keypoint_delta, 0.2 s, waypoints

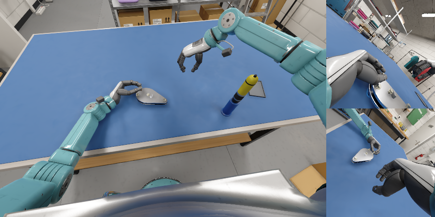R 114 404 461, 0 100 0, -98 0 20, 25, tips 15 27 124, 24 67 126, 6 67 125. L -117 479 419, 99 3 15, 15 1 -99, 6, tips 15 -37 124, 21 -57 125, 4 -59 125. Base. Head -8 58. Camera 1296, 0 85 53, 100 0 0

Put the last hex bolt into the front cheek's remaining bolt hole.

R500500500504499499496499500t500500500i500500500m500500500 L500503500499500504501500496t500498500i501500500m500502499 B500500500 E502499
